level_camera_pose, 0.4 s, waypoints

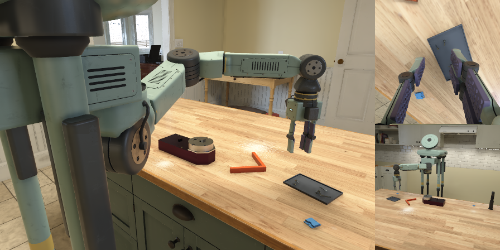R 347 324 746, -1 100 0, 98 1 20, 40. Base. Camera 1222, 0 32 95, 100 1 0
R587581436499600500598501520040 B500500500

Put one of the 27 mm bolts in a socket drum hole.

R603594426500600500592500539040
